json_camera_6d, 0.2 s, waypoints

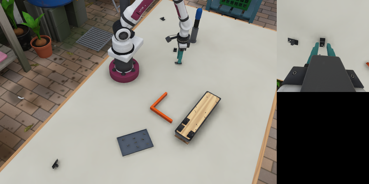R 239 -194 1408, -1 63 78, 1 78 -63, 28. Camera 1764, 1 -63 -78
{"arm": {"position": [0.239, -0.194, 1.408], "rotation": [1.000, -0.003, 0.009, 0.008, 0.777, -0.630], "gripper": 0.028}}

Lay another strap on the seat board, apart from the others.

{"arm": {"position": [0.241, -0.193, 1.411], "rotation": [1.000, -0.003, 0.009, 0.008, 0.777, -0.630], "gripper": 0.028}}
